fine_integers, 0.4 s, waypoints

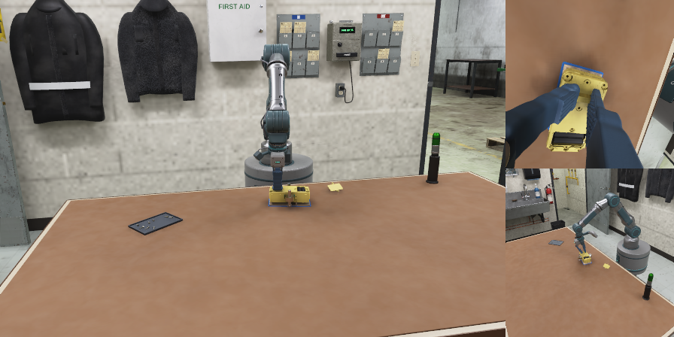R 521 164 66, -19 -7 -98, -93 -30 21, 17. Base. Camera 1881 606 550, -89 -35 -28, -36 93 -2
52148,16389,6614,24004,-17434,-1753,1653,0,0,0

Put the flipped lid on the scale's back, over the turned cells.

52107,16395,6346,23987,-17455,-1767,2660,-2,7,1
